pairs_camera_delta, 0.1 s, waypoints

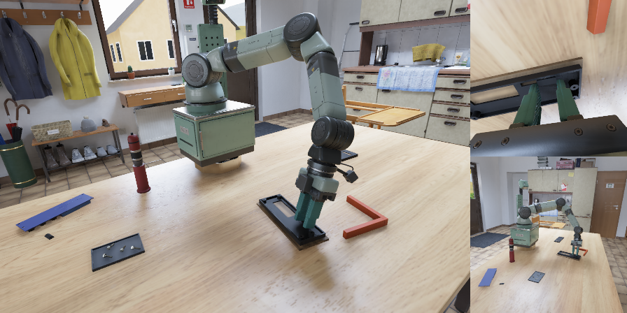R 176 159 659, -23 95 20, 36 28 -89, 28. Camera 1195, -6 -93 -37

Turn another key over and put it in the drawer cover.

position x=+0 y=+1 z=+0 rotation rx=-0.1 ry=-0.1 rz=+0.4 grip=-3
